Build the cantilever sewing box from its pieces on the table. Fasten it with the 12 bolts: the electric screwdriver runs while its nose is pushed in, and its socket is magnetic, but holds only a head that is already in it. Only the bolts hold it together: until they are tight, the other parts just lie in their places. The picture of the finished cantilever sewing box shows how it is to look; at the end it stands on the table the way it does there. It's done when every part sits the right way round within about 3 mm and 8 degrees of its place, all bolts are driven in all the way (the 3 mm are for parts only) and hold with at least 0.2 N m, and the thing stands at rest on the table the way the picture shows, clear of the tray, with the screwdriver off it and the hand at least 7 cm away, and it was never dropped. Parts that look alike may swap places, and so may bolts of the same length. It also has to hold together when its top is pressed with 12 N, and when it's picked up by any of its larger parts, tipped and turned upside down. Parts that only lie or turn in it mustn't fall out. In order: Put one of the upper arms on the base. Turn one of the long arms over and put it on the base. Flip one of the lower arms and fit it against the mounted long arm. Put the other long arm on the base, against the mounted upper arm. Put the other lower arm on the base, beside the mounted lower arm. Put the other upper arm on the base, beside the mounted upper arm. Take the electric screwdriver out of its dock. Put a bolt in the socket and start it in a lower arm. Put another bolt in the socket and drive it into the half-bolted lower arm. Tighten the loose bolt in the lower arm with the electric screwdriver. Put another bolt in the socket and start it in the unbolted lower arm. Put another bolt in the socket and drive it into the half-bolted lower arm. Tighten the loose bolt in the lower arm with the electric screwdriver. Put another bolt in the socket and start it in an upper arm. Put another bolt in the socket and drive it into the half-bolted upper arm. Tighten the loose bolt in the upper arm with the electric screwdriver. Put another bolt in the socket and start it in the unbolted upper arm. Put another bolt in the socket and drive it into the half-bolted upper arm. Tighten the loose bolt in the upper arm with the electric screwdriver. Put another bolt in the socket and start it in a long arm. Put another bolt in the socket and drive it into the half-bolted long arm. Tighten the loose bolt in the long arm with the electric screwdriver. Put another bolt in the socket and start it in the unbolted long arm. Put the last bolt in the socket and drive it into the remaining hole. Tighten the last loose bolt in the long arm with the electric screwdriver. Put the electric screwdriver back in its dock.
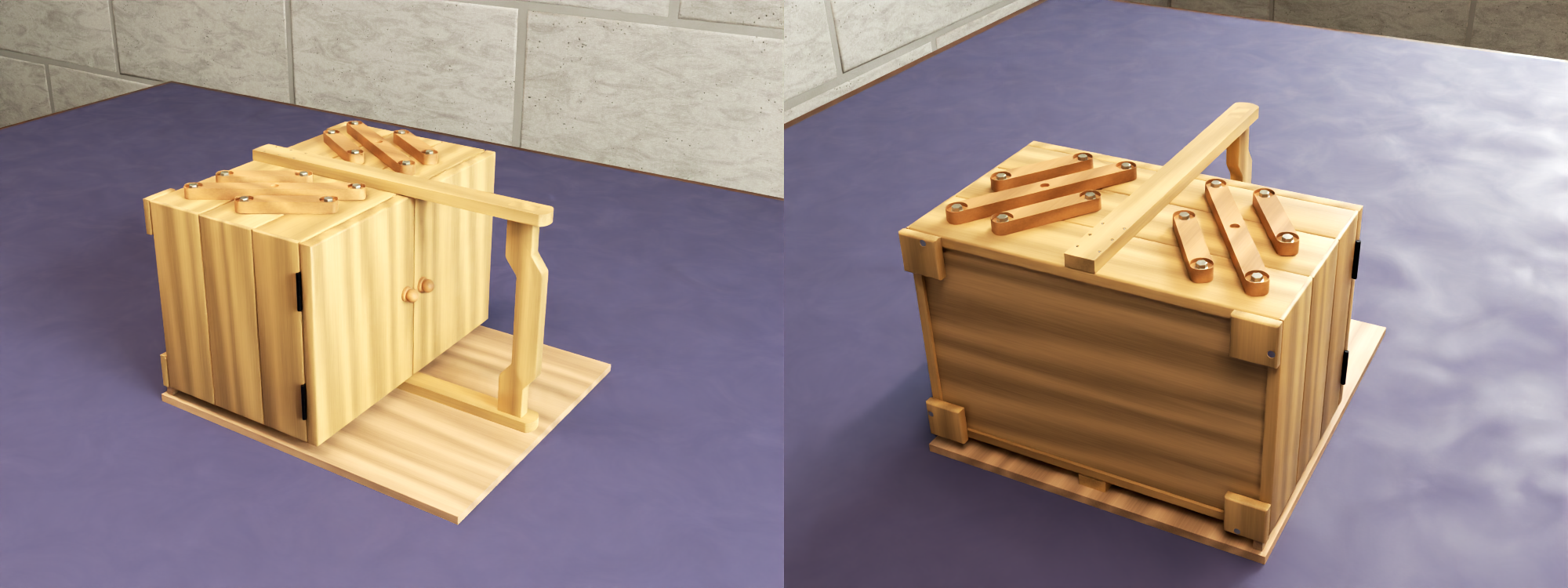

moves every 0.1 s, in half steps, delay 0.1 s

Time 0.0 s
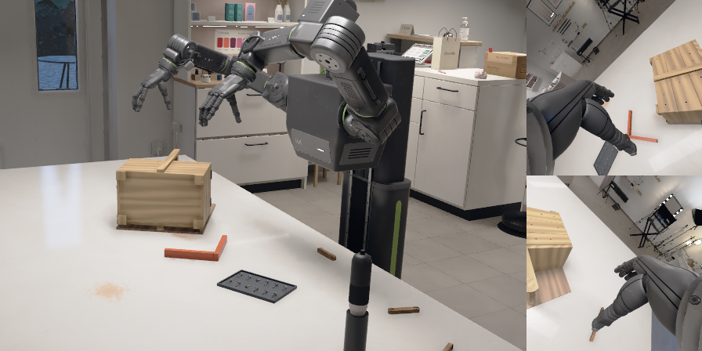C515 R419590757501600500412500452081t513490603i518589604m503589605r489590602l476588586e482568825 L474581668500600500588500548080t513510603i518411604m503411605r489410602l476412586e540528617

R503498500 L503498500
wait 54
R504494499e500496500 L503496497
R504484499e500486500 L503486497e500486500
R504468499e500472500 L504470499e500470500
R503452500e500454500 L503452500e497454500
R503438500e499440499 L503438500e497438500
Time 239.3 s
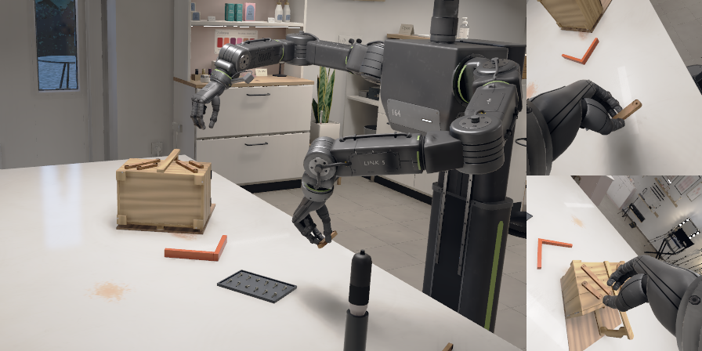C515 R463591706500600500422500437017t512525605i520553605m505554605r492534556l482533550e529544778 L532628596545589495573460444008t512473605i519452605m505452605r492464547l482465543e598567563

L421466550480456499500e418456536
L424466550480456502500t501488496
L425464549480456505500
L427464548480456508500
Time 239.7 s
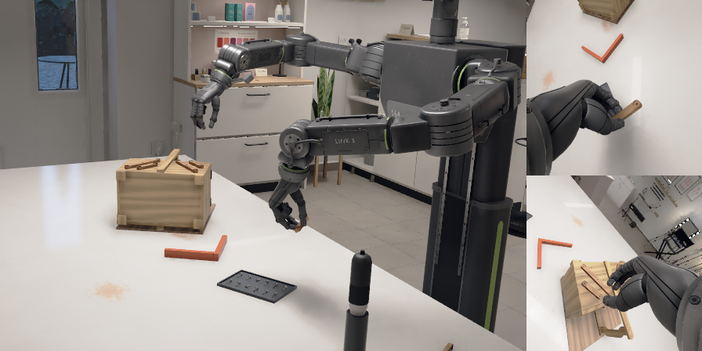C515 R463591706500600500422500437017t512525605i520553605m505554605r492534556l482533550e529544778 L519622604547588497583455469008t512473604i519452605m505452605r492464547l482465543e586560569

L429464545481456512500
L432466548481456515500t502487497
L434466546484456518500e449472548
L435466548485456519500e449464551
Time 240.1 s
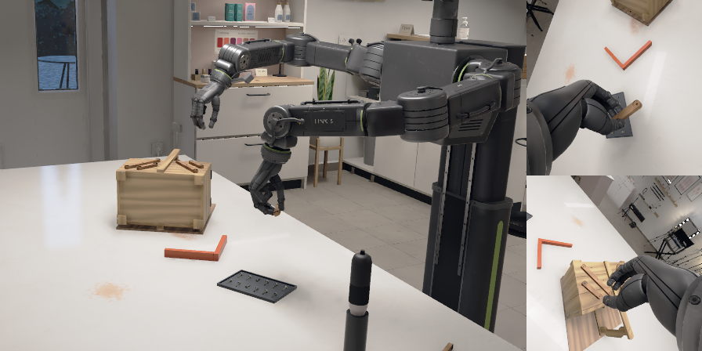C515 R463591706500600500422500437017t512525605i520553605m505554605r492534556l482533550e529544778 L507617612542591498591458495008t512473605i519452605m505452605r492464547l482465543e576556577

L436466546487458524500e452456551
Re497498497 L439468546488458525500t501487496
L441468548488460528500
L442468549491462531500
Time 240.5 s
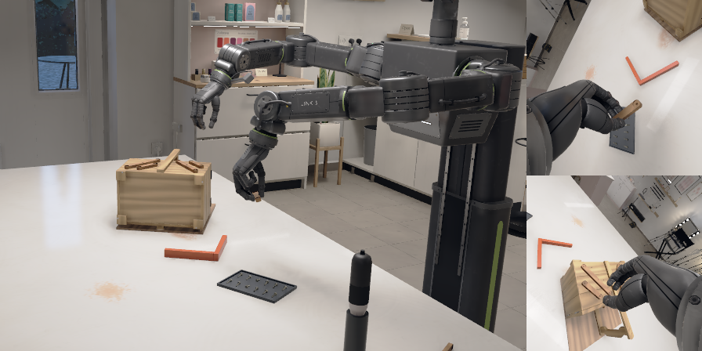C515 R463591706500600500422500437017t512525605i520553605m505554605r492534556l482533550e529544778 L495612620530595500593471521008t512473605i519452605m505452605r492464547l482465543e569549585

L445470549492462532500
L446472548496464534500
L451474544496468534500
L457476538496472531500
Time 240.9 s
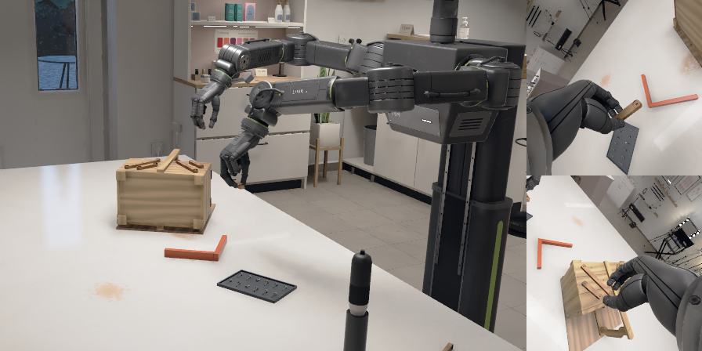C515 R463591706500600500422500437017t512525605i520553605m505554605r492534556l482533550e529544778 L485608628512599501591488540008t512473605i519452605m505452605r492464547l482465543e564548593

L467480532498478524500
L477484522497484517500
L488490514498490510500
hold
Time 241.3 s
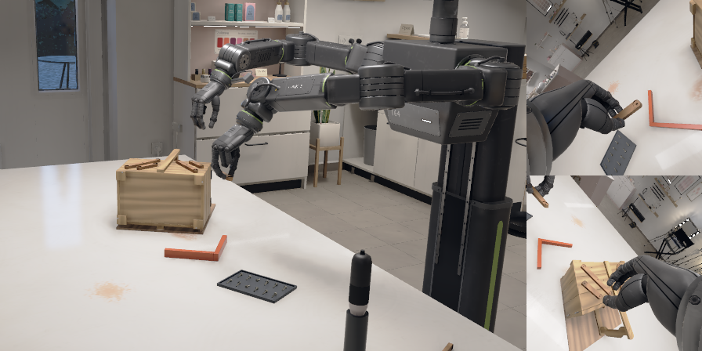C515 R463591706500600500422500437017t512525605i520553605m505554605r492534556l482533550e529544778 L480605632501600500587499550008t512473605i519452605m505452605r492464547l482465543e561547599

hold
hold
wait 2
Lt502487496 B500499500
B500493500
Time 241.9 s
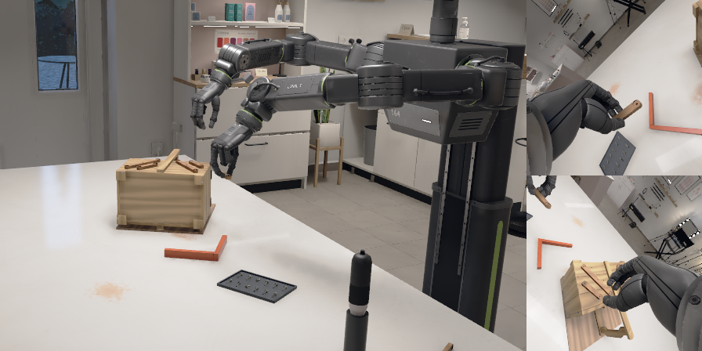C515 R463591706500600500422500437017t512525605i520553605m505554605r492534556l482533550e529544778 L480605632501600500586500551008t512473605i519452605m505452605r492464547l482465543e561547599

B500483500
B500472500
B500463500
B500456500
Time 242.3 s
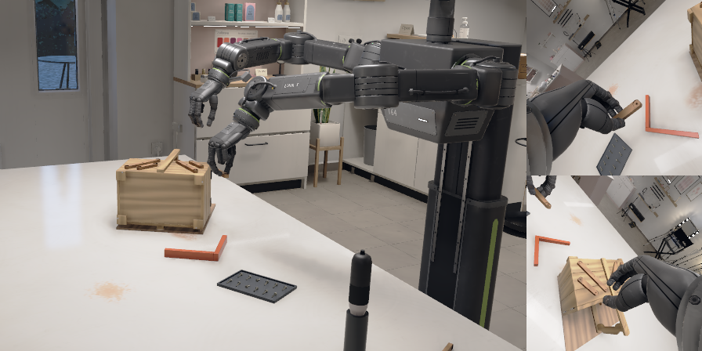C515 R459591712500600500422500437017t512525605i520553605m505554605r492534556l482533550e524544788 L476605639500600500586500551008t512473605i519452605m505452605r492464547l482465543e556547609

B501450499
B501446499
Lt501487496 B500444500
B500444500
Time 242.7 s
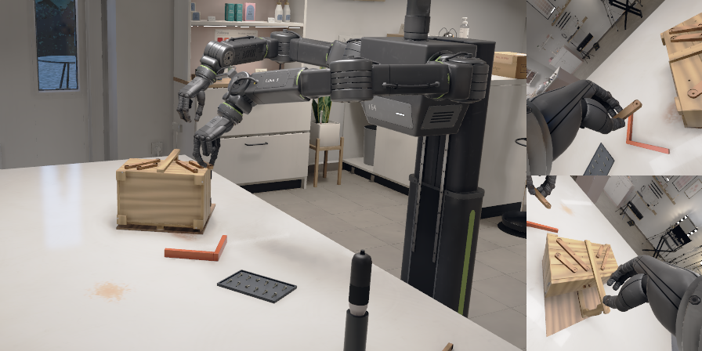C515 R448591733500600500422500437017t512525605i520553605m505554605r492534556l482533550e512544808 L464605660501600500586500551008t512473605i519452605m505452605r492464547l482465543e544547629

B500447500
B500452500
B500458500
B501466499
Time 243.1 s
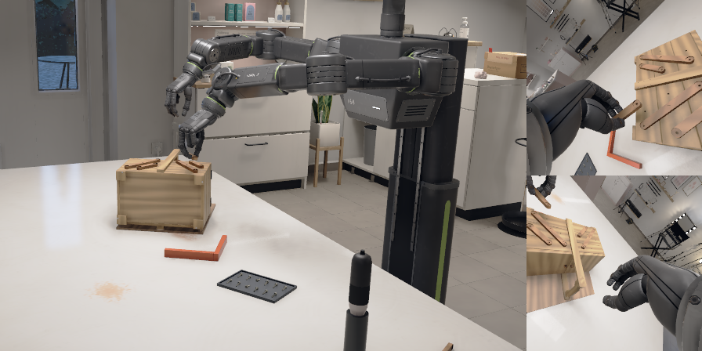C515 R437592753500600499422500437017t512525605i520553605m505554605r492534556l482533550e502544827 L454605679501600500586500551008t512473605i519452605m505452605r492464547l482465543e534547647

B500476499
B500487500
hold
hold
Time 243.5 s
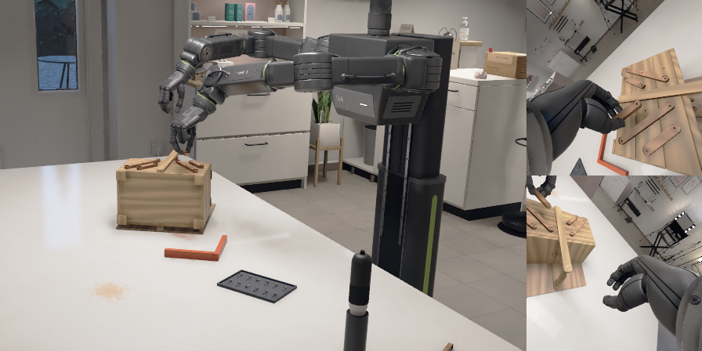C515 R433592761500600499422500437017t512525605i520553605m505554605r492534556l482533550e499544833 L449605687501600500586500551008t512473605i519452605m505452605r492464547l482465543e531547653

hold
hold
hold
hold
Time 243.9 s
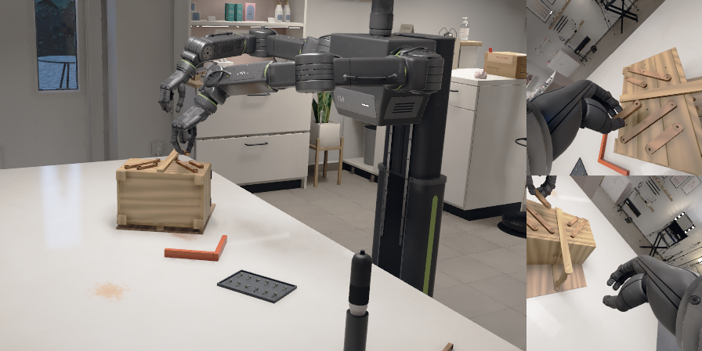C515 R433591760500600500422500437017t512525605i520553605m505554605r492534556l482533550e499544833 L450605686501600500586500551008t512473605i519452605m505452605r492464547l482465543e531547653

hold
hold
L503498497
hold
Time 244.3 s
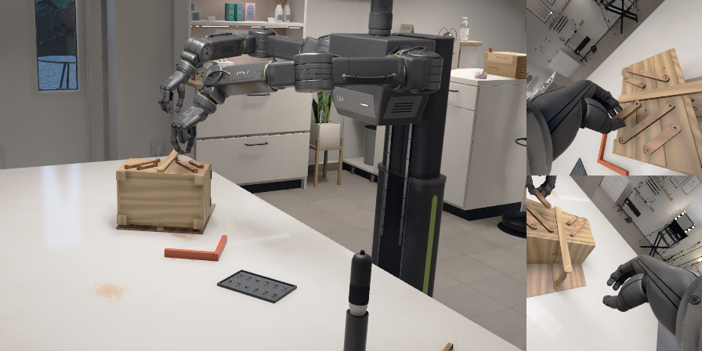C515 R433591760500600500422500437017t512525605i520553605m505554605r492534556l482533550e499544833 L450605687501600500586500551008t512473605i519452605m505452605r492464547l482465543e531547653

hold
hold
hold
hold
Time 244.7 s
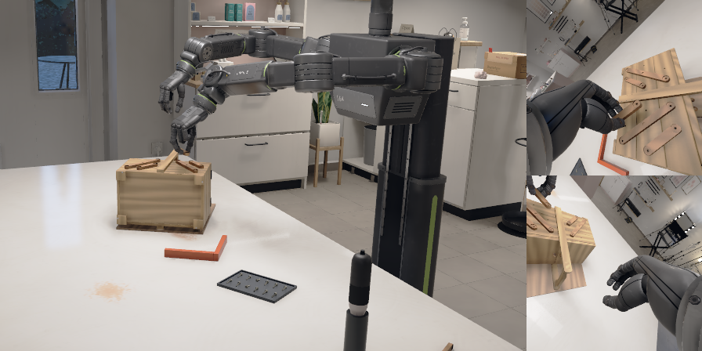C515 R433591760500600500422500437017t512525605i520553605m505554605r492534556l482533550e499544833 L449605687501600500586500551008t512473605i519452605m505452605r492464547l482465543e531547653

L504500499
R501498499 L503508497
L503516497
R499498499 L500524497
R499498499 L500526497
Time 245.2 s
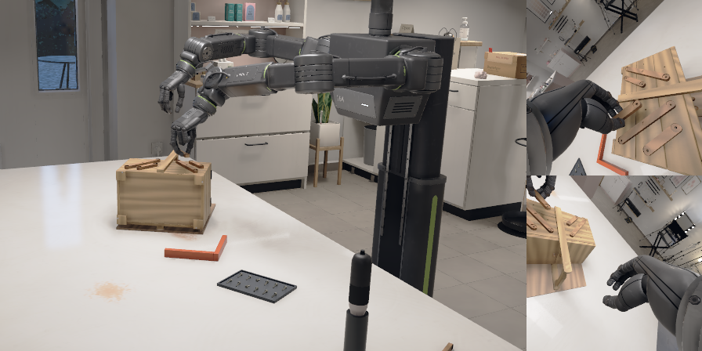C515 R433591760500600500422500437017t512525605i520553605m505554605r492534556l482533550e499544832 L449607686501600500586499551008t512473605i519452605m505452605r492464547l482465543e531549653

R499498499 L501524499
L503518497
R501498499
hold
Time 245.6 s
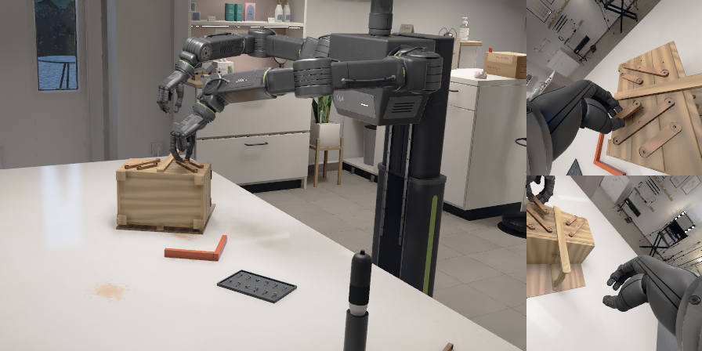C515 R432591760500600500422500437017t512525605i520553605m505554605r492534556l482533550e498543832 L449611686501600500586500550008t512473605i519452605m505452605r492464547l482465543e531551654

hold
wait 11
Li499507497
hold
hold
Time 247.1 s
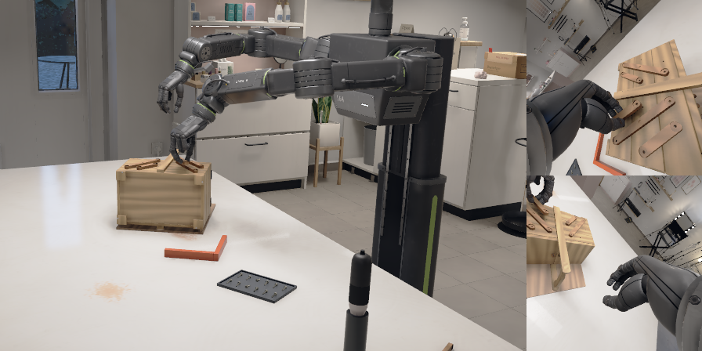C515 R432591760500600500422500437017t512525605i520553605m505554605r492534556l482533550e498543832 L449611686501600500586500551008t512473605i520453605m505452605r492464547l482465543e531551654

Li499507498
Lt502487496
hold
hold
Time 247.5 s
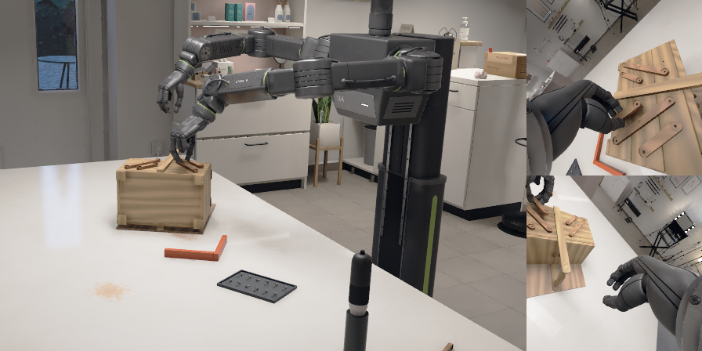C515 R432591760500600500422500437017t512525605i520553605m505554605r492534556l482533550e498543832 L449611686501600500586500551008t512473605i520453605m505452605r492464547l482465543e531551654

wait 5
L501500499
L499502499500498500500
L497506497
L496508496
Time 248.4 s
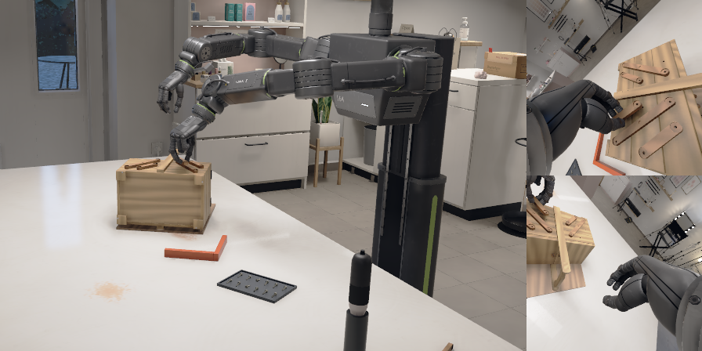C515 R432591760500600500422500437017t512525605i520553605m505554605r492534556l482533550e498543832 L449611686501600500586499551008t512473605i520453605m505452605r492464547l482465543e531551654

L496508496
L496510496e498518507
L499512496
L501514499i498508497
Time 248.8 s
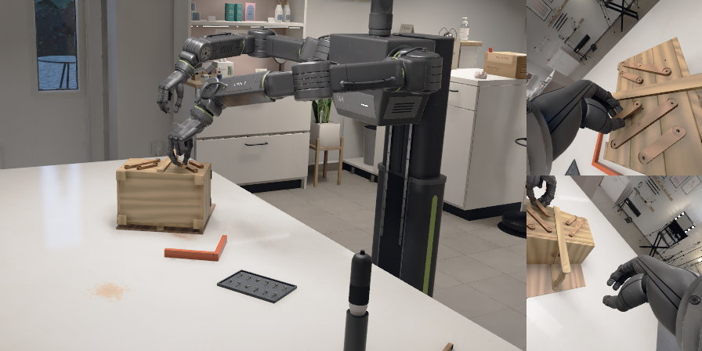C515 R432591760500600500422500437017t512525605i520553605m505554605r492534556l482533550e498544832 L447613685501600500586499551008t512473605i520453605m505452605r492464547l482465543e530554655

L501512499
L503510500
hold
hold
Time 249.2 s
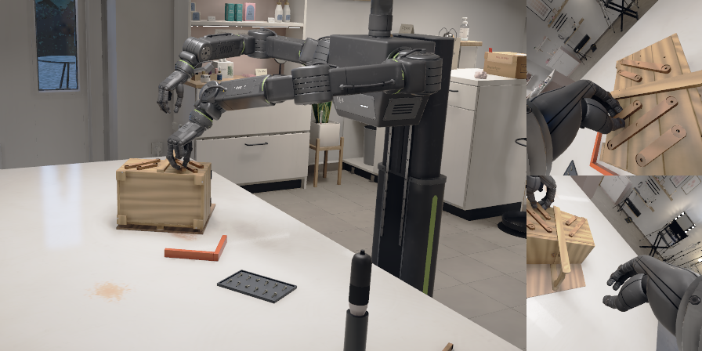C515 R432591760500600500422500437017t512525605i520553605m505554605r492534556l482533550e498544832 L447615685501600500586499551008t512473605i519453605m505452605r492464547l482465543e530555655

hold
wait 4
Le501510504
hold
L504500499
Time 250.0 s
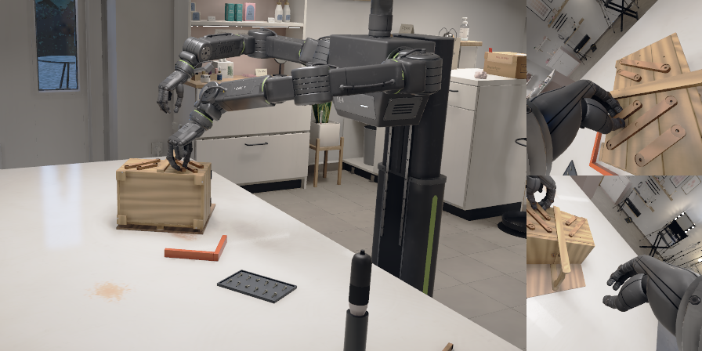C515 R432591760500600499422500437017t512525605i520553605m505554605r492534556l482533550e498543832 L447615685501600500586499551008t512473605i519453605m505452605r492464547l482465543e530556655

L504504499e500516503
hold
hold
L503500500
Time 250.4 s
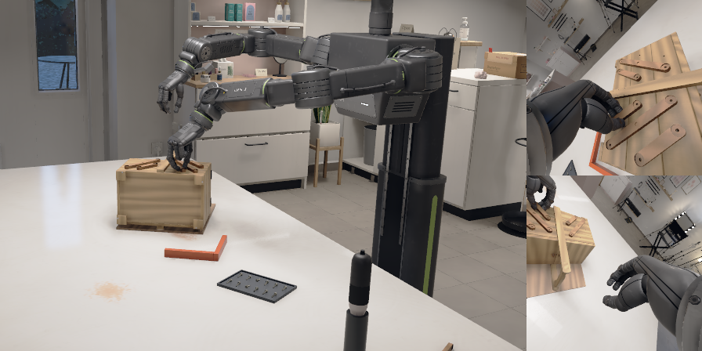C515 R432591760500600500422500437017t512525605i520553605m505554605r492534556l482533550e498543832 L447616685501600500586499551008t512473605i519453605m505452605r492464547l482465543e531557655

L504502499
Le500512506
L504498499e498502504
hold
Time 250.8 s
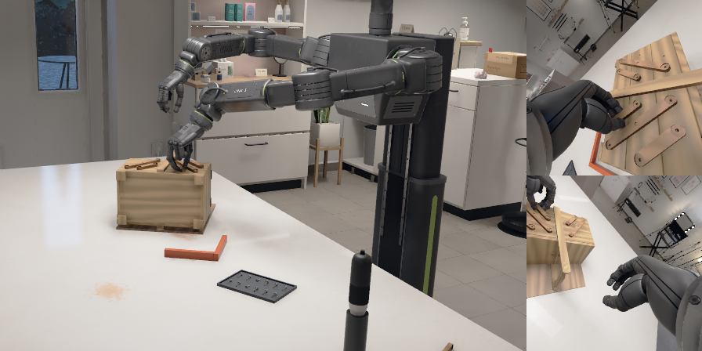C515 R432591760500600500422500437017t512525605i520553605m505554605r492534556l482533550e498543832 L447616685501600500586499551007t512473605i519453605m505452605r492464547l482465543e531558655

hold
hold
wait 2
Lt501490497i499506498m500504498
Lt500497499i500502499m500501499
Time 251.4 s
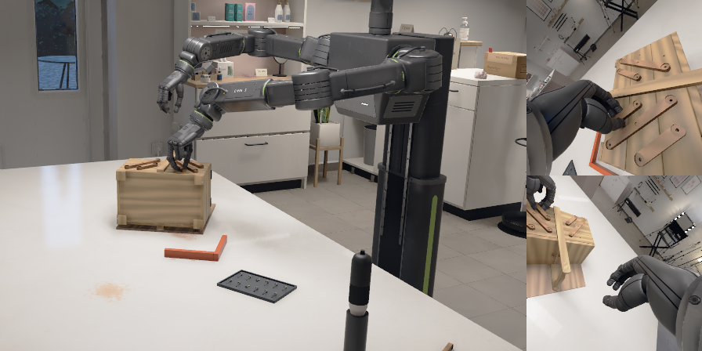C515 R432591760500600500422500437017t512525605i520553605m505554605r492534556l482533550e498543832 L447616685501600500586499551008t512473605i519453605m505452605r492464547l482465543e531558655

Lt500501500i500499500m500499500
Lt500501500i500498500m500499500
Lt500501500i500498500m500498500
Lt500502500i500498500m500497500
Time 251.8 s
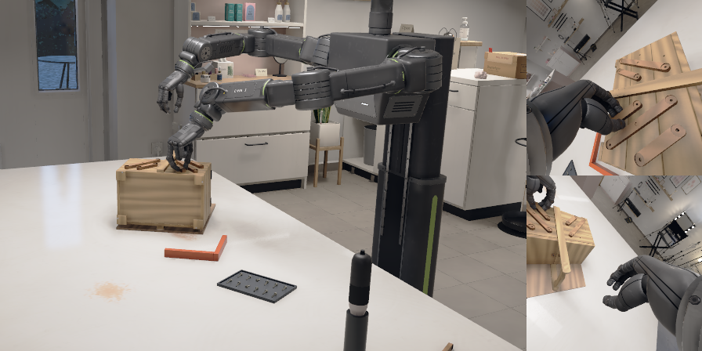C515 R432591760500600500422500437017t512525605i520553605m505554605r492534556l482533550e498543832 L447616685501600500586499551012t512475605i520451605m505450605r492464547l482465543e531558655

Lt500504500i500497500m500497500
hold
Lt500502500
Lt501499500i500498500m500499500r500501503l500501503
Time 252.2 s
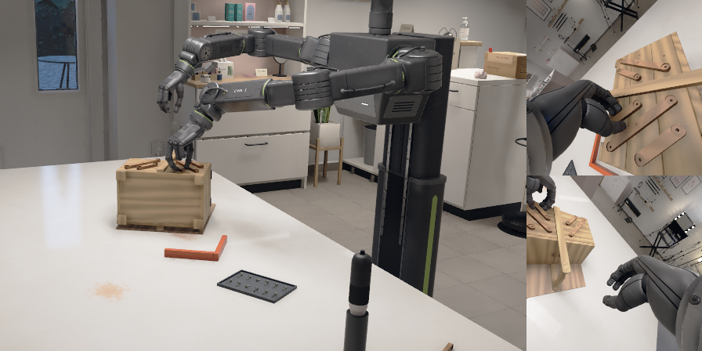C515 R432591760500600500422500437017t512525605i520553605m505554605r492534556l483533550e498543832 L447616685501600500586499551018t512478605i520448605m505448605r492464547l482465543e531558655

Lt501498499r500502505l500501504
Lt501497499r500502506l500501504
Lr500501505l500501503
Lt500499500l500501503
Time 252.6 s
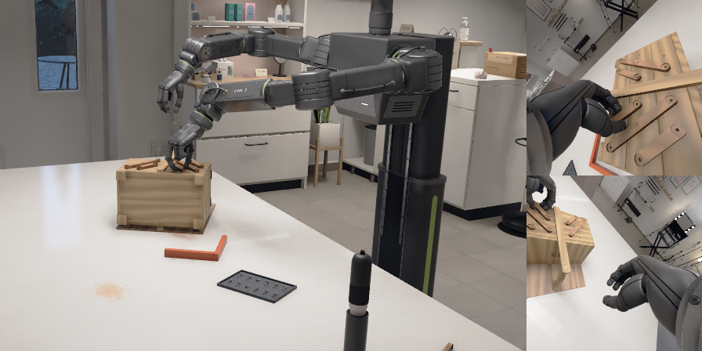C515 R432591760500600500422500437017t512525605i520553605m505554605r492534556l483533550e498543832 L447616685501600500586499551016t513476604i520446605m505447605r492466553l482466547e531558655

Lr500500502
hold
Lr500500501
hold
L503494500
L501488499
L504480499
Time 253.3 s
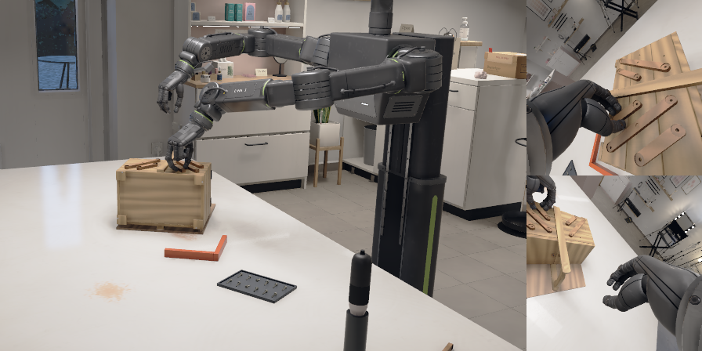C515 R432591760500600500422500437017t512525605i520553605m505554605r492534556l483533550e498543832 L447616685501600500586499551016t513475604i520446605m505447605r492466555l482467550e531557655

L506472495
L515464481
L524456464
L528458454
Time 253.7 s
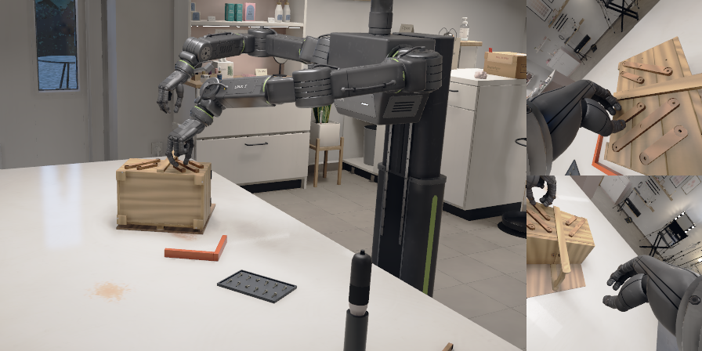C515 R432591760500600499422500437017t512525605i520553605m505554605r492534556l483533550e498543832 L448611684501600500586500551016t513475604i520446605m505447605r492466555l482467550e532555652

L530466456500498500500e520468457
L522478468
hold
hold
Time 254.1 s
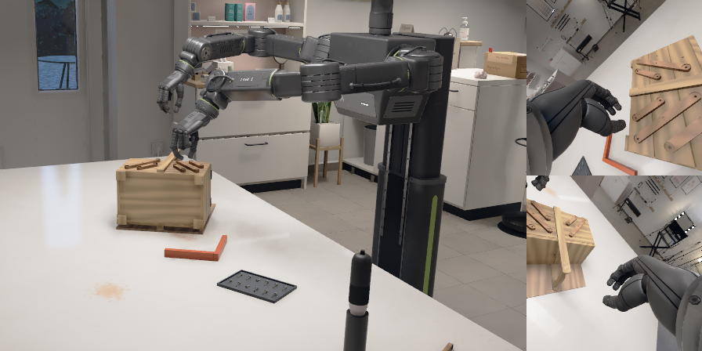C515 R432591760500600500422500437017t512525605i520553605m505554605r492534556l483533550e498543832 L452606677500600500586500552016t513475604i520446605m505447605r492466555l482467550e535551646

hold
hold
hold
hold
hold
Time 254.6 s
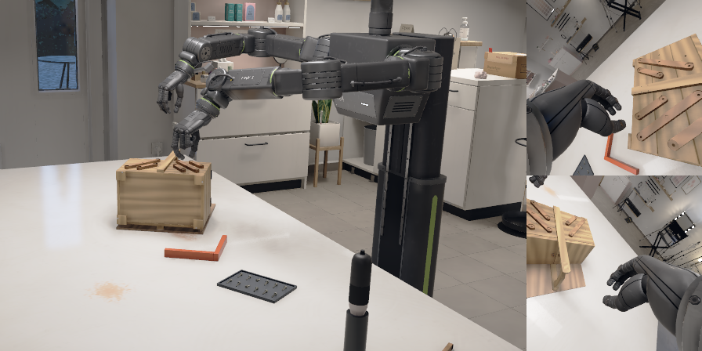C515 R432591760500600500422500437017t512525605i520553605m505554605r492534556l483533550e498543832 L452606677501600500585500552016t513475604i520446605m505447605r492466555l482467550e535550645

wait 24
B500501500
B500509500
B500521500
B500534500
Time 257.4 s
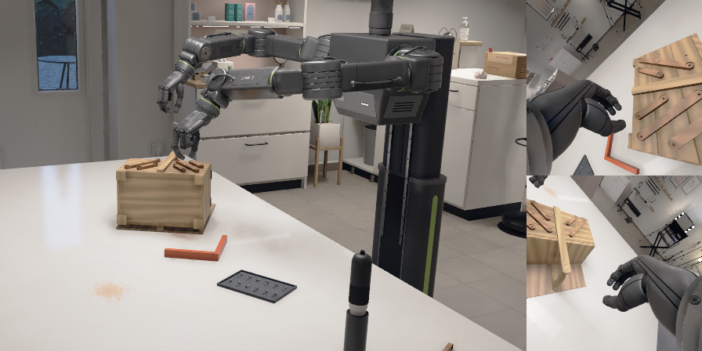C515 R433592759500600499422500437017t512525605i520553605m505554605r492534556l483533550e500543828 L453606676501600499585500552016t513475604i520446605m505447605r492466555l482467550e537550641

B501545500
B501554501
B501560501
B500562500
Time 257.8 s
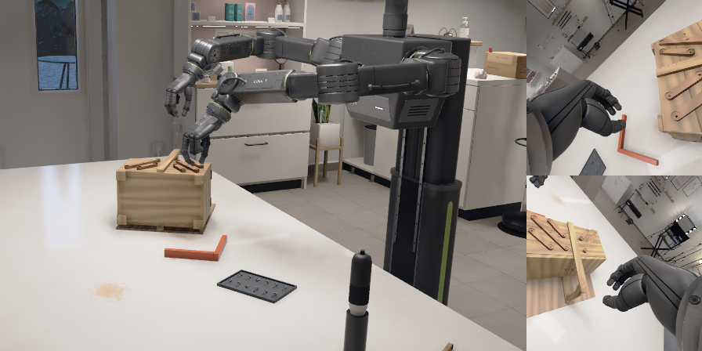C515 R443591739500600500422500437017t512525605i520553605m505554605r492534556l483533550e510543808 L463606656501600500585500552016t513475604i520446605m505447605r492466555l482467550e548550621

B501562500
B501559501
B500553500
B500544500
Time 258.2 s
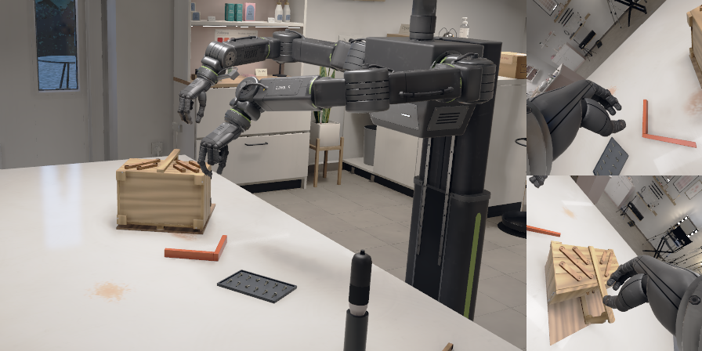C515 R455591716500600500422500437017t512525605i520553605m505554605r492534556l483533550e523543786 L476606633501600500585500552016t513475604i520446605m505447605r492466555l482467550e559550600

B500533500
B500521500
hold
hold
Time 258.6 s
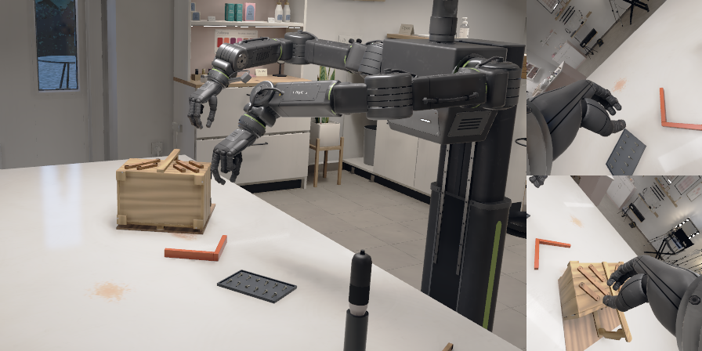C515 R462591704500600500422500437017t512525605i520553605m505554605r492534556l483533550e527543777 L482606621500600500585500552016t513475604i520446605m505447605r492466555l482467550e564550591

hold
L501498501
hold
hold
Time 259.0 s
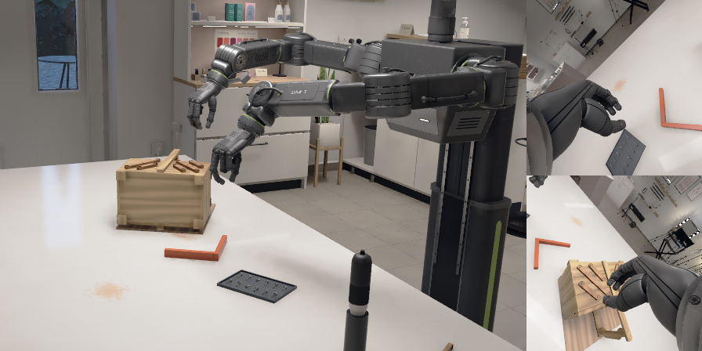C515 R461592706500600499422500437017t512525605i520553605m505554605r492534556l483533550e527543778 L481606623501600499585500552016t513475604i520446605m505447605r492466555l482467550e564550591

hold
hold
hold
hold
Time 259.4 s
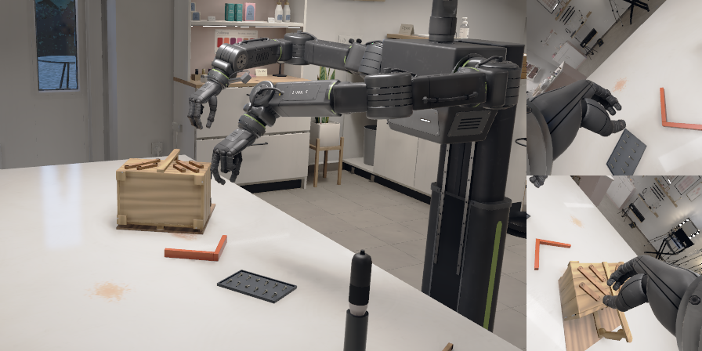C515 R461591705500600500422500437017t512525605i520553605m505554605r492534556l483533550e527543778 L481606623501600500585500552016t513475604i520446605m505447605r492466555l482467550e564550591

hold
hold
hold
hold
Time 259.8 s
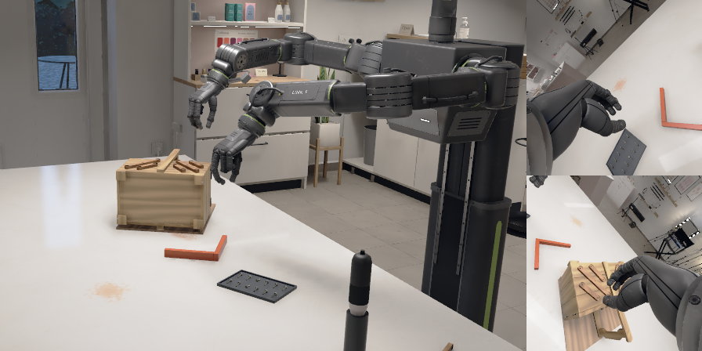C515 R461591705500600500422500437017t512525605i520553605m505554605r492534556l483533550e527543778 L481606622501600500585500552016t513475604i520446605m505447605r492466555l482467550e564550591

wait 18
L504498499
L509498489500502500500
L516496476500504500500m500499500
L528492454500508500500
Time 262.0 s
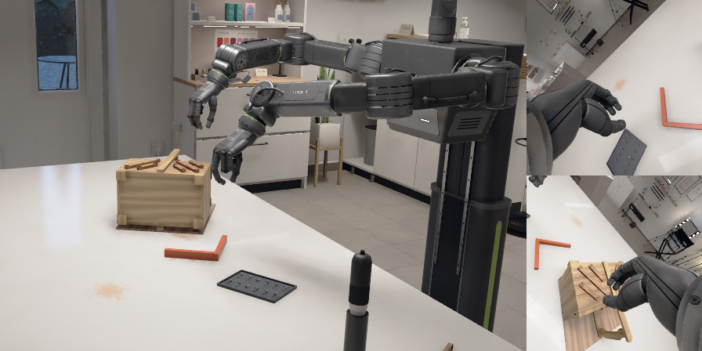C515 R461591705500600499422500437017t512525605i520553605m505554605r492534556l483533550e527543778 L482606621501600500586500551016t513475604i520446605m505447605r492466555l482467550e565550589

L543488432500512500500t500501500i500499500m500499500
L555486410500516500500m500499500
L565486394500520500500i500498500m500499500e579486409
L568484386500522500500t500501500i500499500
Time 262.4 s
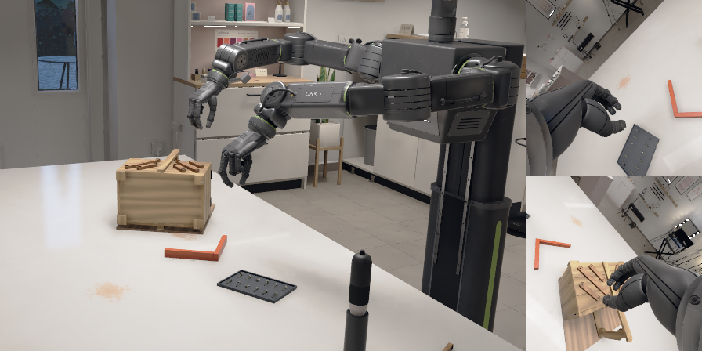C515 R461591705500600499422500437017t512525605i520553605m505554605r492534556l483533550e527543778 L490604608500600499590500544018t513476604i520445605m505445605r492466555l482467550e575549577

L570482384500522500500t500501500i500499500m500499500
L572482385501522499500
L574484386501522499500t500501500i500499500m500498500e604490432
L578486388501522499500t500501500m500499500
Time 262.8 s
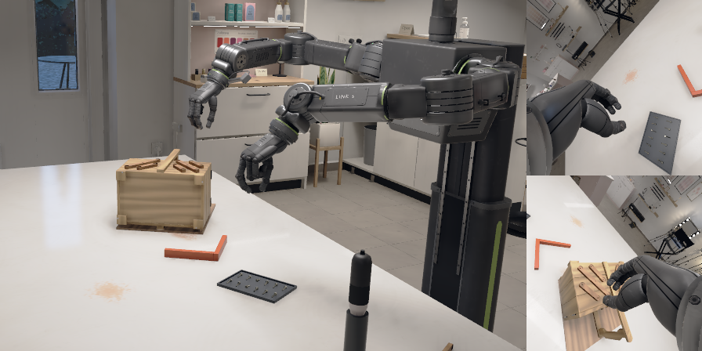C515 R461591705500600499422500437017t512525605i520553605m505554605r492534556l483533550e527543778 L501601590500600499595500533020t513477604i520444605m505444605r492466555l482467550e591547563

L582486389500520500500t500502500i500499500m500499500
L586488391500520500500t500501500i500499500
L588490392500522500500t500501500i500499500m500499500
L588492395500522500500t500501500i500499500
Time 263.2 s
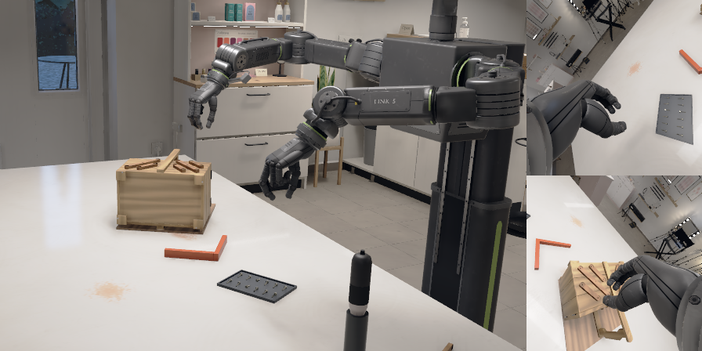C515 R461591705500600500422500437017t512525605i520553605m505554605r492534556l483533550e527542778 L514599572500600499598500521022t512478604i520443605m505443605r492466555l482467550e610547555

L588494395500522500500i500499500m500499500
L589496396500520500500t500501500i500499500m500499500
L591498395500520500500t500501500i500499500m500499500
L593498398500522500500
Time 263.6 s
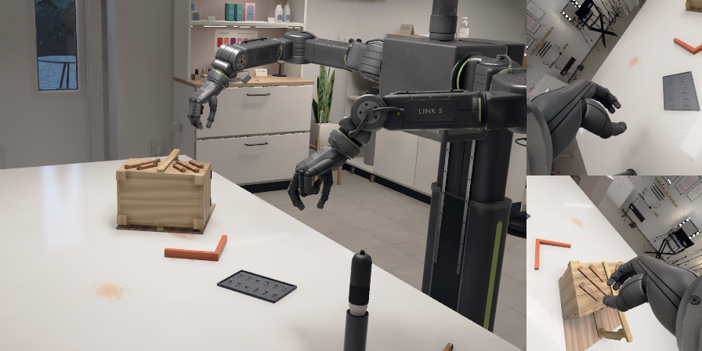C515 R461591705500600500422500437017t512525605i520553605m505554605r492534556l483533550e527542778 L528599555500600500600500509024t512479604i520442605m505442605r492466555l482467550e627548553

L596498401500522500500t500501500i500499500m500499500
L600498405500522500500
L603498408500520500500t500501500i500499500m500499500
L604498409499520499500
